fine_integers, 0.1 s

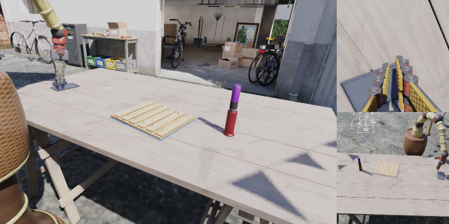R 590 244 74, -15 3 -99, -87 47 15, 10. Base. Camera -214 -897 437, 82 40 -41, 45 -89 4
58955,24438,7448,15565,-25873,-1543,1025,0,0,0

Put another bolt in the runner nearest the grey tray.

59601,28987,6294,18238,-24240,-1836,1027,-7,21,1
